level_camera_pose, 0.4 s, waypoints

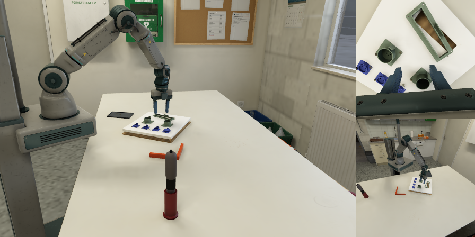R -86 471 1405, -3 100 -1, 91 3 41, 57. Base. Camera 569, 1 34 94, 100 -2 0
R478618601497600499591503541057 B500500500

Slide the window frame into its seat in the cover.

R482618620498600497559504581057
